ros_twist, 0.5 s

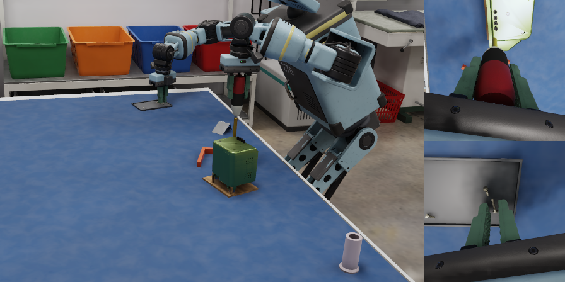R 550 -333 24, 0 -1 -100, -89 -46 0, 13. L 514 415 280, 2 2 -100, 100 -2 1, 37. Base. Camera 1170 1995 807, -32 -87 -37, -94 33 5

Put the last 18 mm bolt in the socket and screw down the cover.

right_twist: {linear: {x: 0.002, y: -0.004, z: 0.003}, angular: {x: 0.00, y: 0.00, z: 0.00}}
right_gripper: {position: 0.013}
left_twist: {linear: {x: 0.000, y: 0.000, z: 0.000}, angular: {x: 0.00, y: 0.00, z: 0.00}}
left_gripper: {position: 0.000}
cmd_vel: {linear: {x: 0.000, y: 0.000}, angular: {z: 0.000}}
